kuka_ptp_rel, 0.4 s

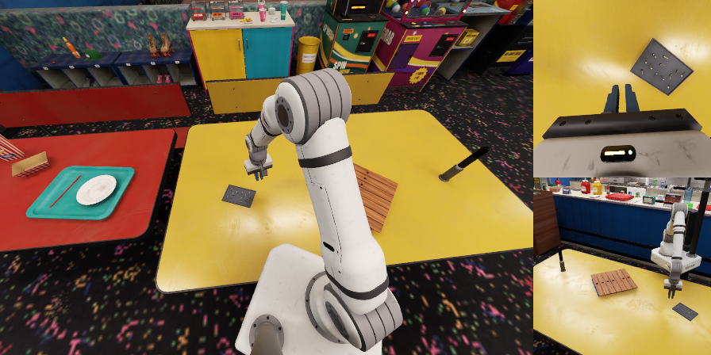R joints -48 40 105 0 35 3, 415 390 112, 0 0 -100, -70 71 0, 11. Torso joints 525. Base. Head 22 55. Camera -10 178 785, 53 22 -82, 38 -92 0

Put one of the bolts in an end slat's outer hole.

PTP_REL {A1 -7.94, A2 5.75, A3 -9.14, A4 -0.30, A5 3.47, A6 -1.45}
